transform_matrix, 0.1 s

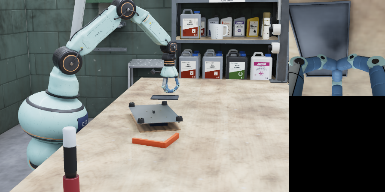R 412 342 785, 1 -1 -100, 49 87 0, 0, tips 0 -7 132, 7 3 130, -7 4 132. Base. Camera 685 -1849 1244, -18 96 -21, 98 18 -1
matrix: -0.870 0.493 0.005 0.412 0.493 0.870 -0.008 0.342 -0.009 -0.005 -1.000 0.785; gripper: 0.000; thumb: 0.000 -0.007 0.132; index: 0.007 0.003 0.130; middle: -0.007 0.004 0.132
base: 0.000 0.000 0.000

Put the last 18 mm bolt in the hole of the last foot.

matrix: -0.882 0.471 0.006 0.412 0.470 0.882 -0.008 0.335 -0.009 -0.005 -1.000 0.789; thumb: 0.000 -0.005 0.130; index: 0.004 0.001 0.127; middle: -0.003 0.002 0.130
